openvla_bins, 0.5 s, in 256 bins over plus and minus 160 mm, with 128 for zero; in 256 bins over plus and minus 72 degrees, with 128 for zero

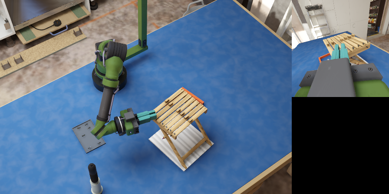R 28 72 1646, 95 -27 17, 32 76 -57, 6. Camera 1605, 0 -59 -81

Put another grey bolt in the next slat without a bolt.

128 129 130 128 128 128 0
